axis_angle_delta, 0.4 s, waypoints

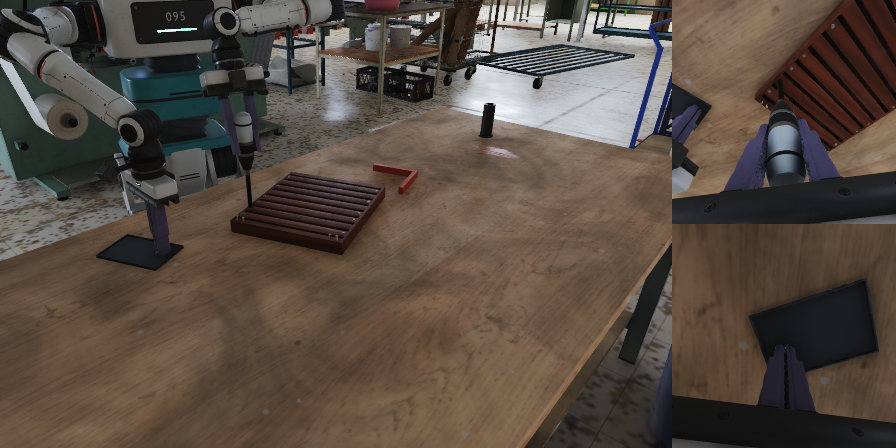R 553 -187 15, 0 0 -100, -97 -25 0, 2. L 506 31 183, 34 0 -94, 0 100 0, 37. Base. Camera 1524 -322 559, -77 44 -47, 49 87 0

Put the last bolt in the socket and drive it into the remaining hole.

right position: -0.2 0.3 1.5; rotation: 0.45 -0.04 0.89 3.7; gripper: 0.0
left position: -0.5 -0.4 0.1; rotation: 0.54 -0.84 0.00 2.6; gripper: 0.0
base: 0.0 0.0 0.0
